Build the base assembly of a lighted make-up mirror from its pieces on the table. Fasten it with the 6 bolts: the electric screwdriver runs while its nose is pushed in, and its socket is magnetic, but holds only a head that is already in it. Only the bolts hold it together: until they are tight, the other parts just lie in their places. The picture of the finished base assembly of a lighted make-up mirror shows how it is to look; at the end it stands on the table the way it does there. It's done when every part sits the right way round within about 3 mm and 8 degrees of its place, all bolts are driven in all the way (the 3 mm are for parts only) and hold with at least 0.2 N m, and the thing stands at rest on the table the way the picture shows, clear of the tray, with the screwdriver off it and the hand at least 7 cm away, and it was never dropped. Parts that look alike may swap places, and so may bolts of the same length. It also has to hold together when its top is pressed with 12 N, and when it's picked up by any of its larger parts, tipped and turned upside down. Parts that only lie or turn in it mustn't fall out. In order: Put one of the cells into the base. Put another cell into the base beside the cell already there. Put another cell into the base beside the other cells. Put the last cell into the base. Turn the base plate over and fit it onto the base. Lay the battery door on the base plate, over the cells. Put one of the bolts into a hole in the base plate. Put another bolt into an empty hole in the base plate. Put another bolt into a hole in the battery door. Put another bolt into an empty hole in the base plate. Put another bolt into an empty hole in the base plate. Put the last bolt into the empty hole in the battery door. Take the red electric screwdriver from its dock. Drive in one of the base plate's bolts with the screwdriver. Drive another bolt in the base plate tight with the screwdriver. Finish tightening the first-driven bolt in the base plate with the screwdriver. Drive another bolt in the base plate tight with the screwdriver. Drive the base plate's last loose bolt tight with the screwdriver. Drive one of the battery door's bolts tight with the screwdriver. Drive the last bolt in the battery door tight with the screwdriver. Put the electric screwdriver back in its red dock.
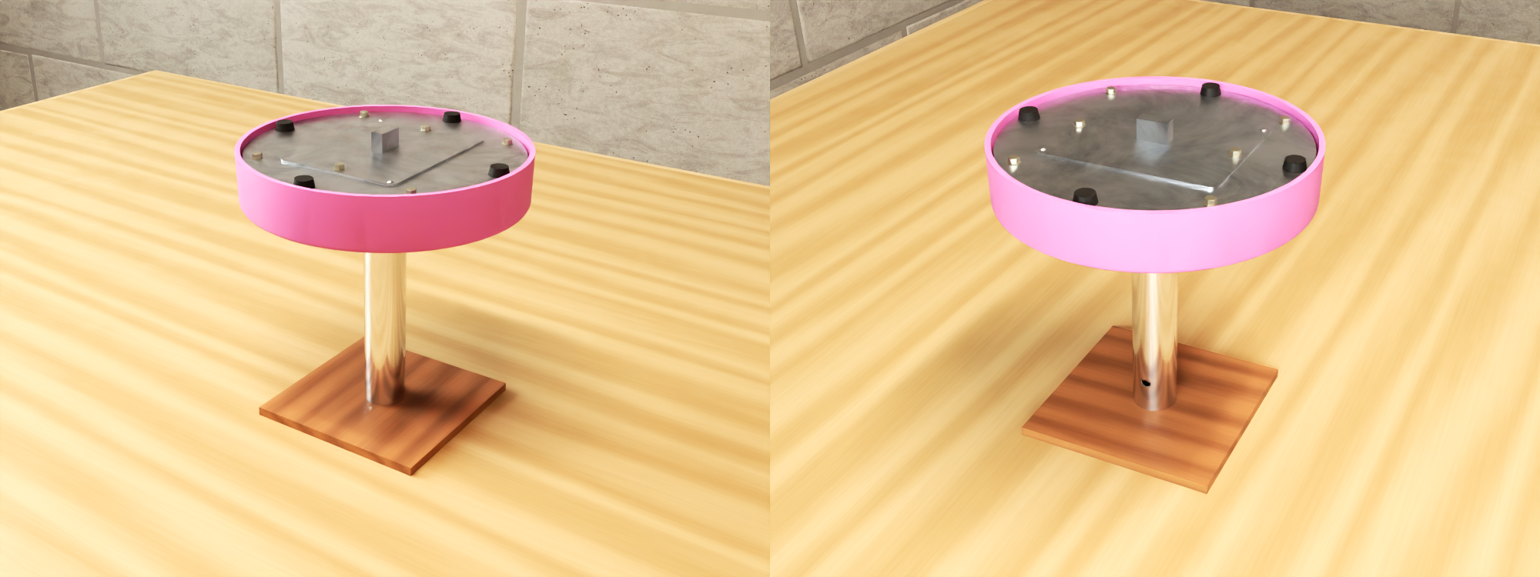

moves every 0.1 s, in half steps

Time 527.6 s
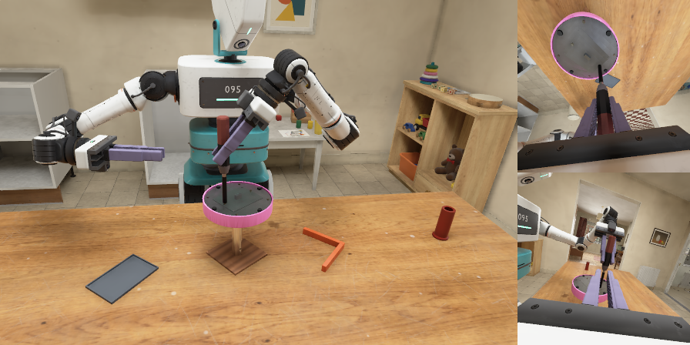C526 R446587447600500501501490400015e353601515 L477587443440579488516498401027e560583489

L496494502
L496492502
hold
hold
L500498500
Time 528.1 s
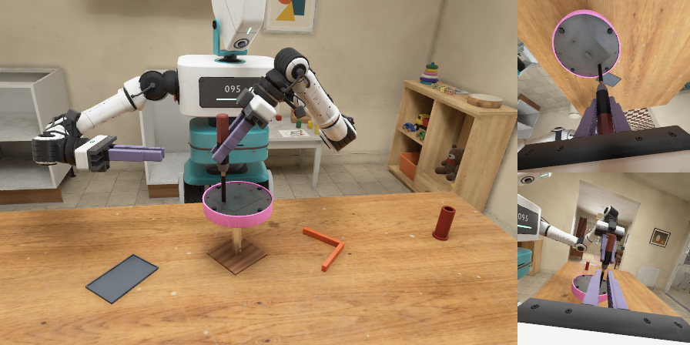C526 R446587447600500501501490400015e353601515 L477586444439578490516500401027e558583489

hold
hold
L501500498
L502502497
L503502495
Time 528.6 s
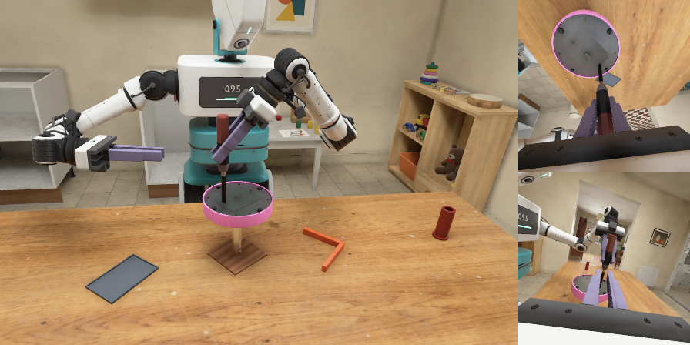C526 R446587447600500501501490400015e353601515 L477586443439579490516500401027e558583489

L503502495
hold
L502500501
L502500504
L502500504
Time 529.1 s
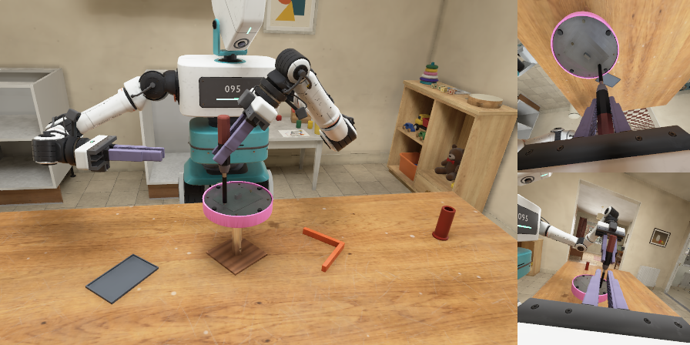C526 R446587447600500501501490400015e353601515 L477586443439578489516499401027e559584489

L500500504
L499500506
L497500505
L494500503
hold
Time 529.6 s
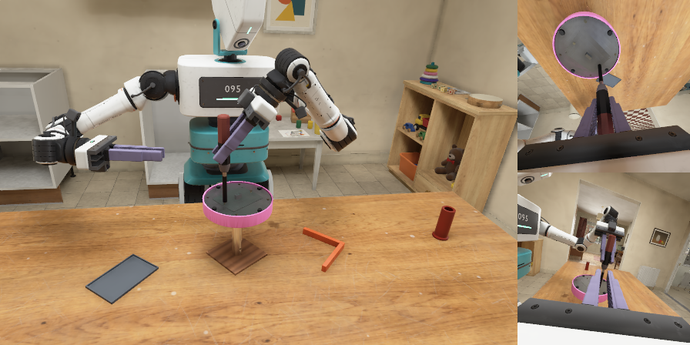C526 R447587447600500501501490400015e353601515 L477586444439579489516499401027e559584489

L494500499
L496500495
L497500494
hold
L502500497
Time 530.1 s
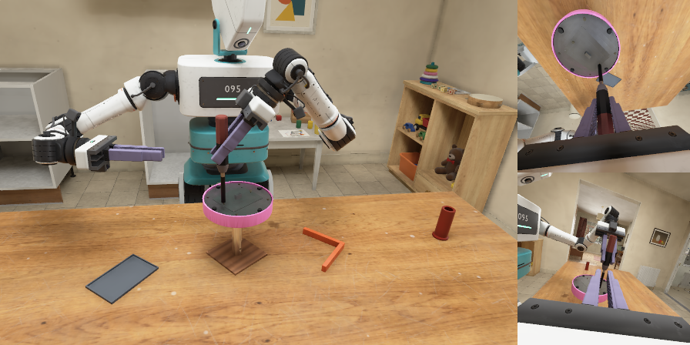C526 R446587447600500501501490400015e353601515 L476586443439579490516500401027e558583489

L503500495
L505500496
L503500499
L501500503
L501500503
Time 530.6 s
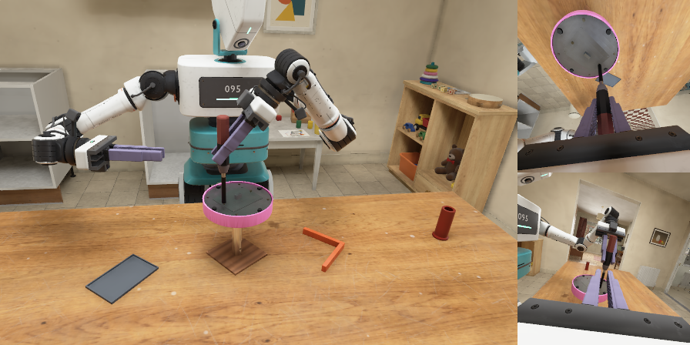C526 R446587447600500501501490400015e353601515 L477586443439578490516500401027e558584489

L501500503
hold
hold
hold
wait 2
L499500502
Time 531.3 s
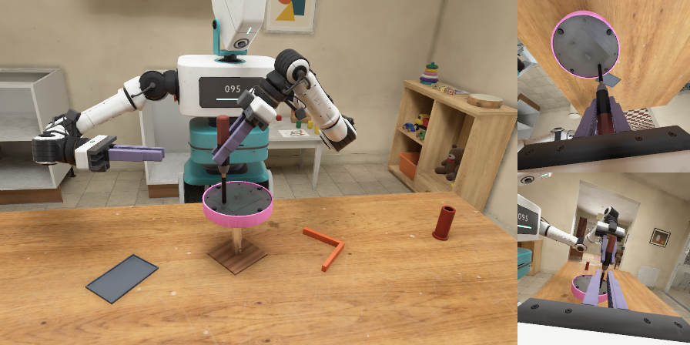C526 R446587447600500501501490400015e353601515 L477586443439579490516500401027e558584489

L501506503
L502510501
L500512500
L498512499
hold
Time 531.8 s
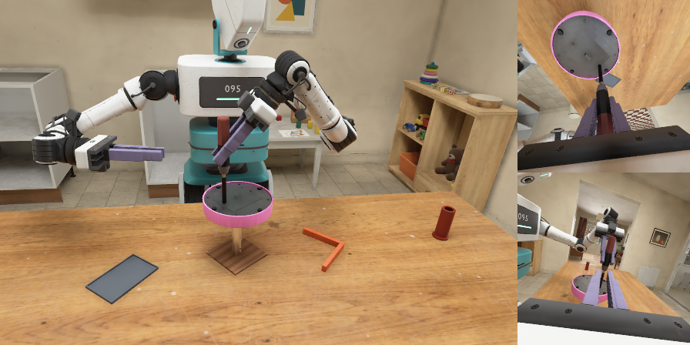C526 R446587447600500501501490400015e353601515 L477587444439578489516499401027e559585489

L500510500
hold
hold
L498512499
hold
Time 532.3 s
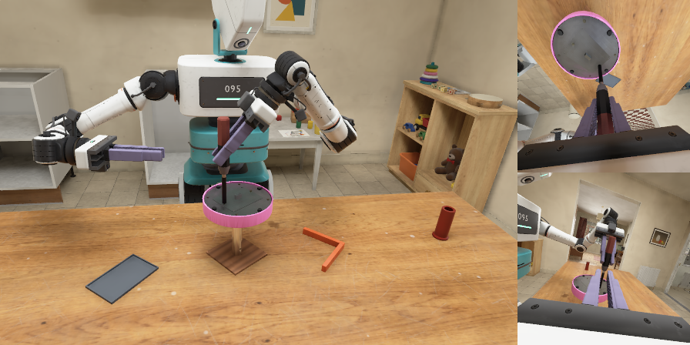C526 R446587447600500501501490400015e353601515 L477587444439578489516499401027e559585489

hold
hold
hold
hold
hold
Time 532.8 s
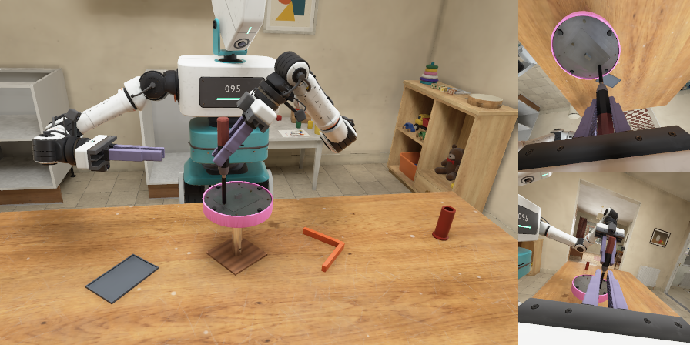C526 R446587447600500501501490400015e353601515 L477587444439578489516499401027e559585489

hold
hold
hold
hold
hold
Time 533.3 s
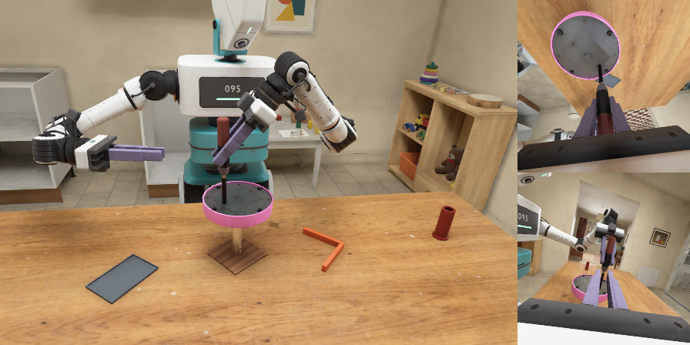C526 R446587447600500501501490400015e353601515 L477588444439578489516499401027e559585489

hold
hold
L498510499
hold
hold
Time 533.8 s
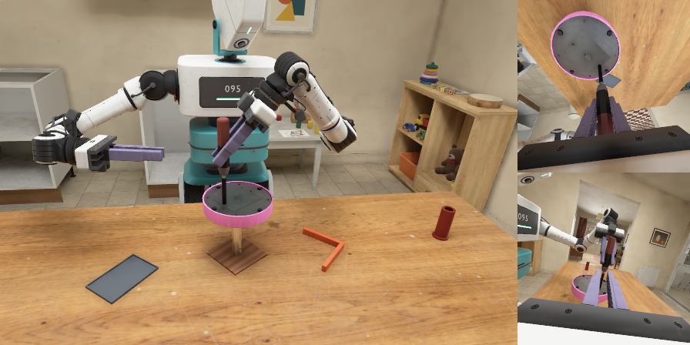C526 R446587447600500501501490400015e353601515 L477588443439578489516499401027e559585489

hold
L500510500
hold
hold
L498510499
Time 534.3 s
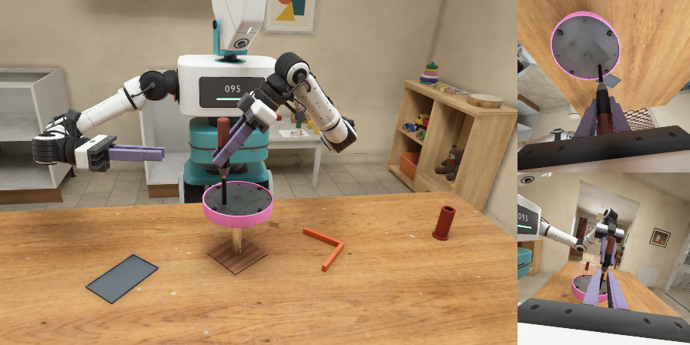C526 R446587447600500501501490400015e353601515 L477588444439578489516499401027e559585489

hold
L498510499
hold
hold
hold
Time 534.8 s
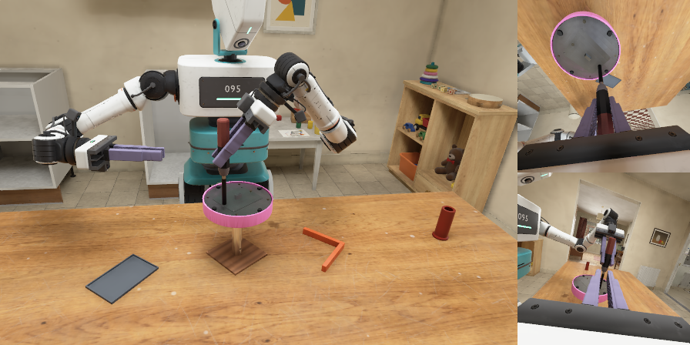C526 R446587447600500501501490400015e353601515 L477588443439578489516499401027e559585489

L498510499
hold
L498512499
hold
L500510500
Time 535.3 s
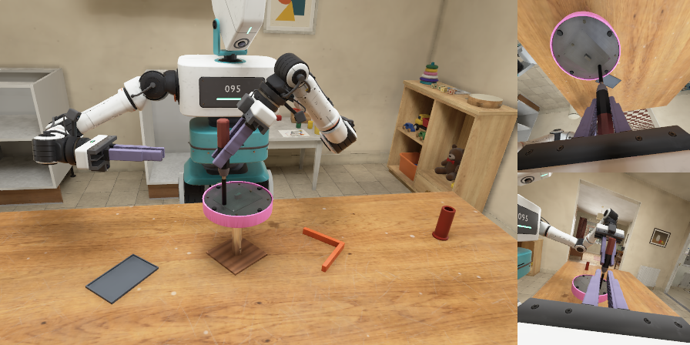C526 R446587447600500501501490400015e353601515 L477588443439578489517500401027e559585489

hold
hold
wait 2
L498512499
hold
L498512499
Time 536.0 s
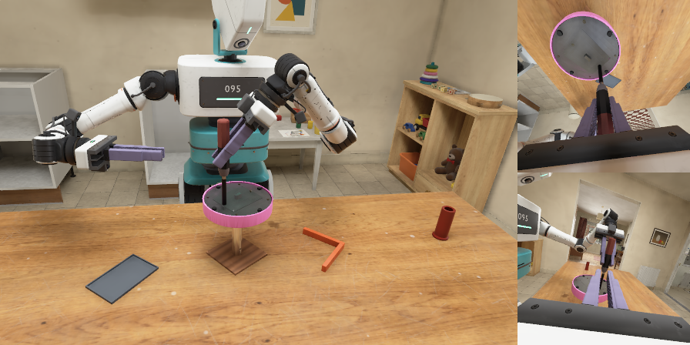C526 R446587447600500501501490400015e353601515 L477588443439578489516499401027e559586490

hold
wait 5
Le487520499
hold
hold
hold
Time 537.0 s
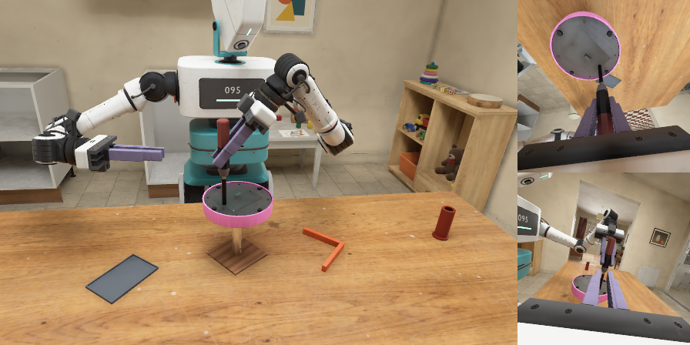C526 R446587447600500501501490400015e353602515 L477588443439578489516499401027e557587489

hold
hold
hold
hold
hold
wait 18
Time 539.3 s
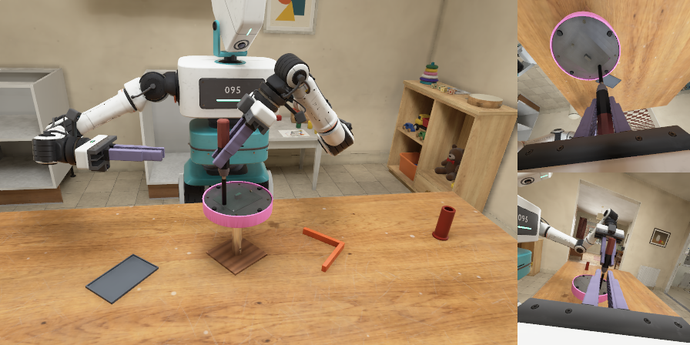C526 R446587447600500501501490400015e353602515 L477588443439578489516499401027e557587489

hold
hold
L498504499
L500490500
L500478500
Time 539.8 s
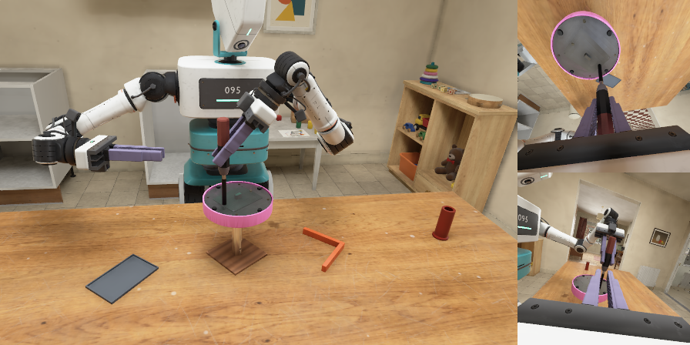C526 R446587447600500501501490400015e353602515 L477587443439579490516500401027e557586489

L502466504e509466496
L513464517e527464502
L536482534e552484514
L552496550e568502525
L560500560
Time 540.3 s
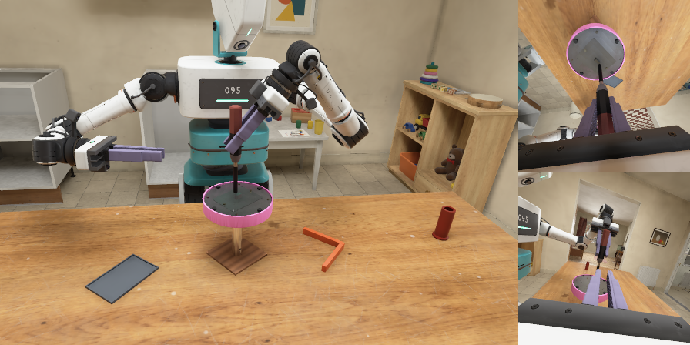C526 R446587447600500501501490400015e353602515 L485582452439578489517499401027e567582491

L554502559e568504534
L541504544e558494531
L526500527
L512500511
hold
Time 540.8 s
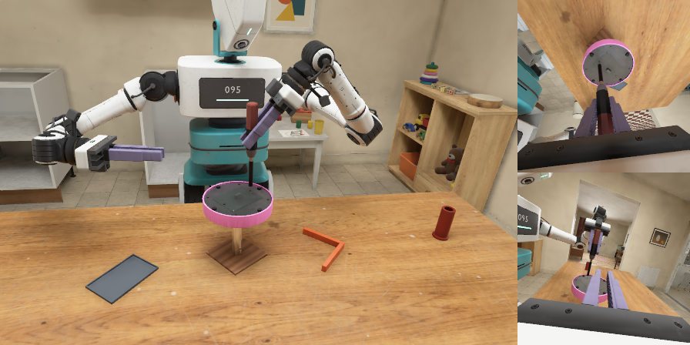C526 R446587447600500501501490400015e353602515 L493583460439578490516500401027e579582498

hold
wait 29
L502500501
L502504501
L503506499
L503504499
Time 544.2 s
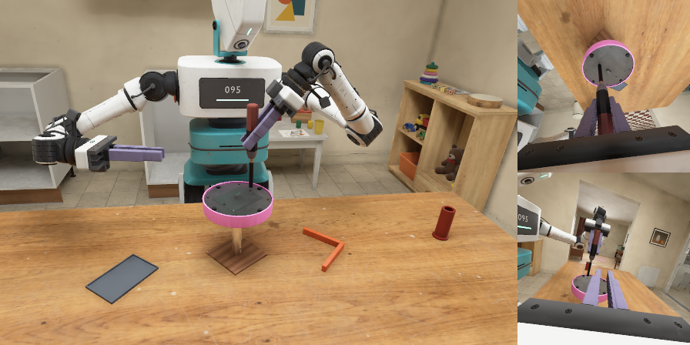C526 R446587447600500501501490400015e353602515 L493584460439578490516500401027e579583498

L502504501
L499506502
L500508500
L500508500
L500510500
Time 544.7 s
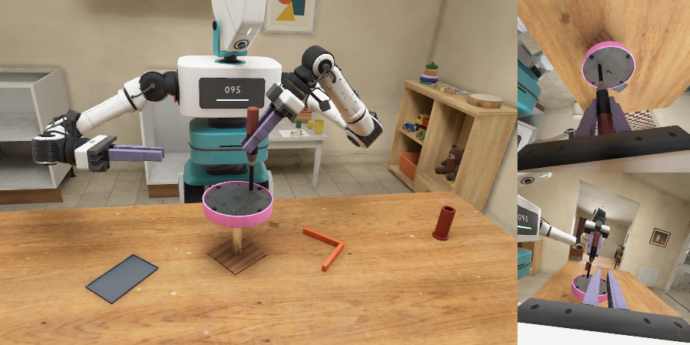C526 R446587447600500501501490400015e353602515 L493586460439578490516500401027e579584499

L500510500
L500510500
L500510500
hold
hold
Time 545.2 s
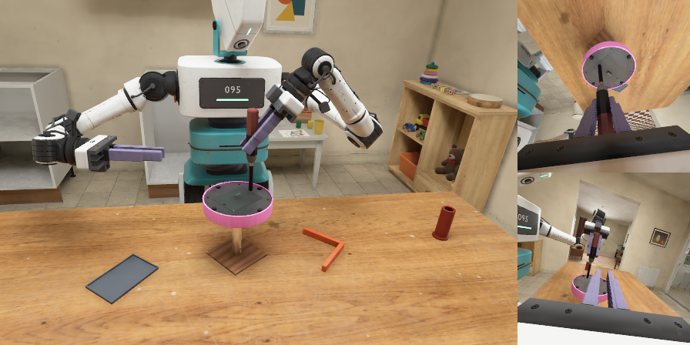C526 R446587447600500501501490400015e353602515 L493586460439578489516499401027e580585499

L501510498
L500510500
hold
L501510498
hold
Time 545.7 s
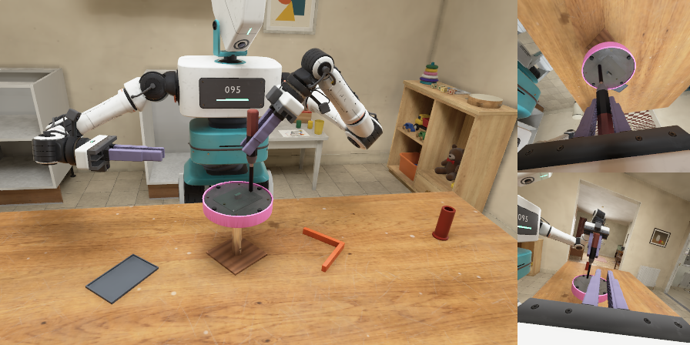C526 R446587447600500501501490400015e353602515 L493587460439578489516499401027e580585499

L500510500
L500510500
hold
L501510498
hold
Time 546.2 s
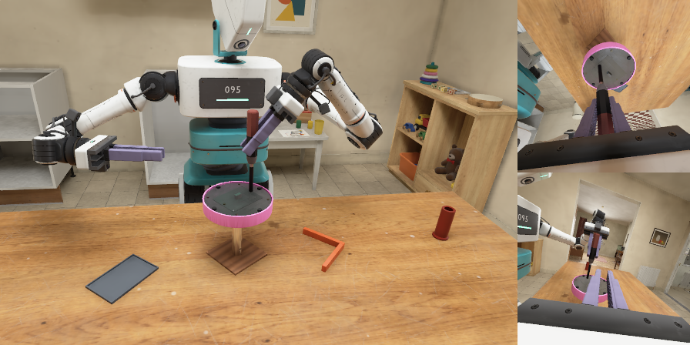C526 R446587447600500501501490400015e353602515 L493587460439578489516499401027e580586499

hold
L500510500
hold
hold
hold
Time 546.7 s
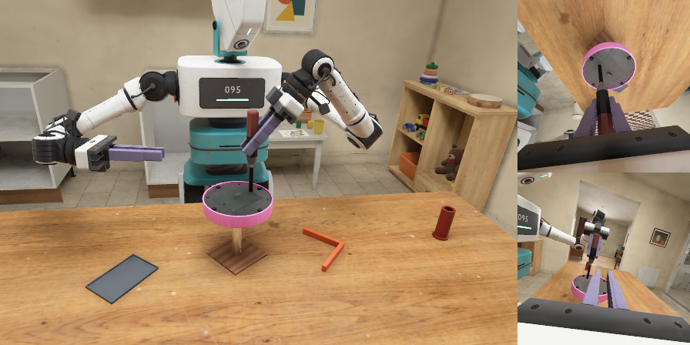C526 R446587447600500501501490400015e353602515 L493587460439578489516499401027e580586499

hold
hold
hold
hold
hold
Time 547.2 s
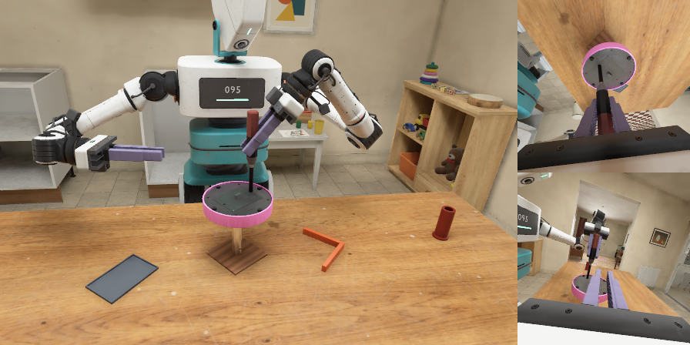C526 R446587447600500501501490400015e353602515 L493588460439578489516499401027e580586499

hold
L501510498
hold
hold
hold
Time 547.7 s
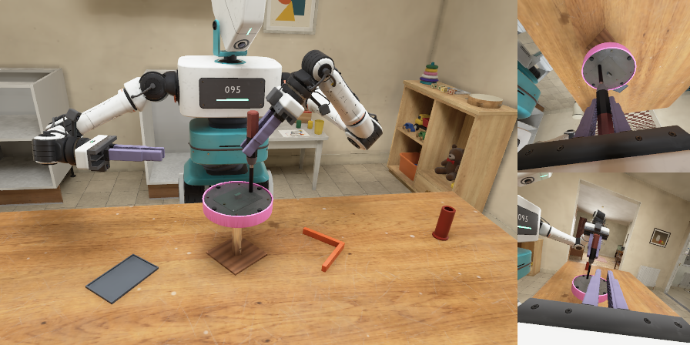C526 R446587447600500501501490400015e353602515 L493588460439578490516499401027e580586499

hold
hold
hold
hold
L500510500
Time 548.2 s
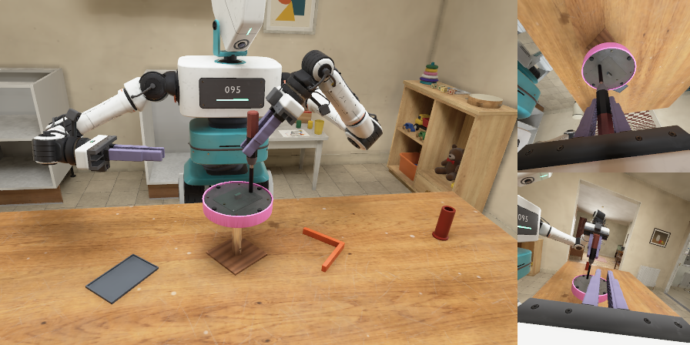C526 R446587447600500501501490400015e353602515 L493588460439578490516500401027e580586499

hold
hold
hold
L500510500
hold
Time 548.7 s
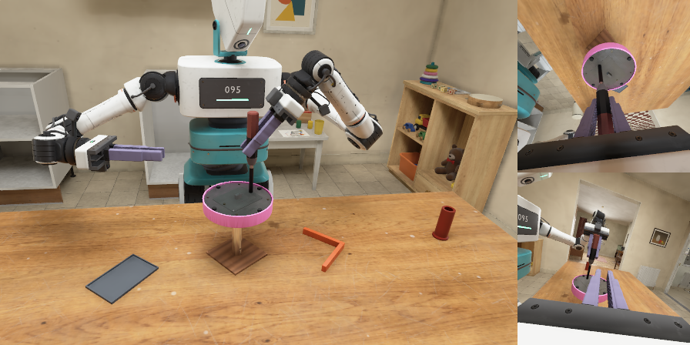C526 R446587447600500501501490400015e353602515 L493588460439578489517499401027e580586500

hold
hold
L500510500
hold
hold
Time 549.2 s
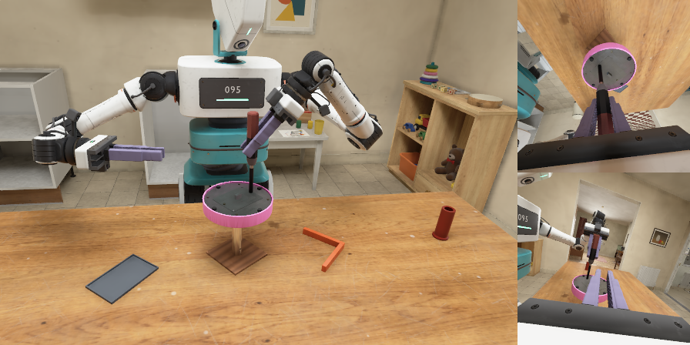C526 R446587447600500501501490400015e353602515 L493588460439578489516499401027e580586500

L500512500
hold
hold
hold
hold
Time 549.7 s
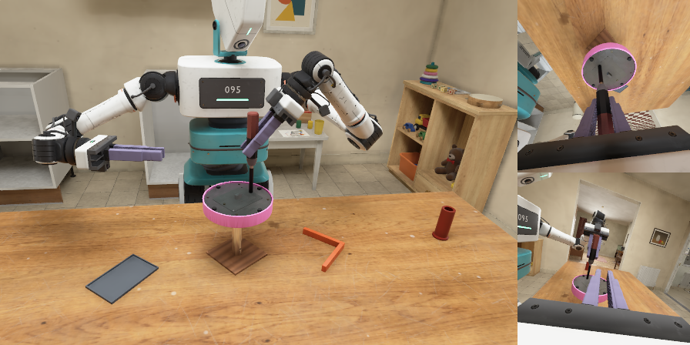C526 R446587447600500501501490400015e353602515 L493588460439578489516499401027e580586500

hold
hold
hold
hold
hold
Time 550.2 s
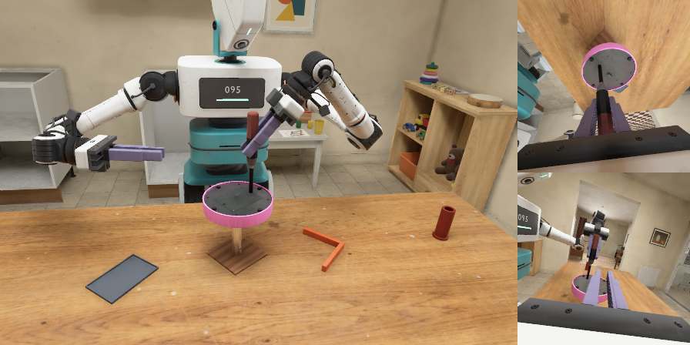C526 R446587447600500501501490400015e353602515 L493588460439578489516499401027e580586500

Le486520497
hold
hold
hold
hold
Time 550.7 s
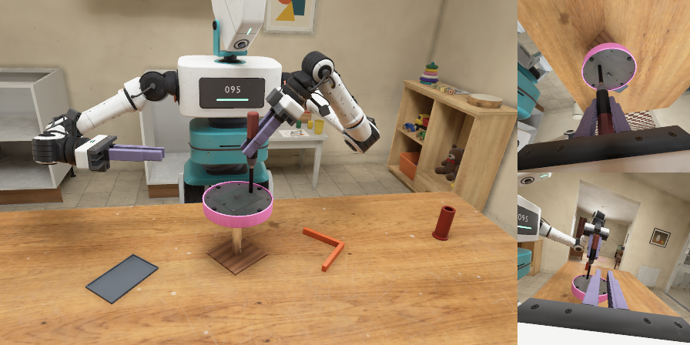C526 R446587447600500501501490400015e353601515 L493588460438578489516499401027e578588499

hold
hold
hold
hold
hold
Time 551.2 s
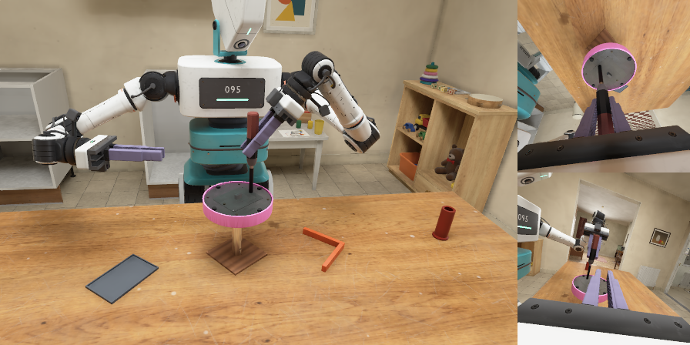C526 R446587447600500501501490400015e353601515 L493588460439578489516499401027e578588499

hold
hold
hold
hold
hold
